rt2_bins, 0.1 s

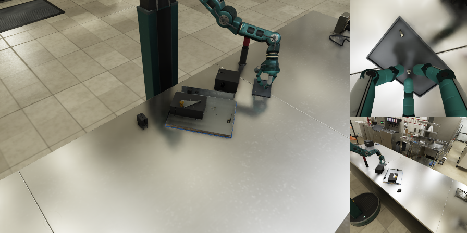R 595 152 24, 0 0 -100, -70 72 0, 20, tips 0 -18 152, 16 9 152, -15 9 153. Base. Camera 1154 -1002 932, -54 48 -69, 67 74 0

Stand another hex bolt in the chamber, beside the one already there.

0 128 128 128 128 128 128 220 128 128 128 128 128 128 128 128 128 128 128 128
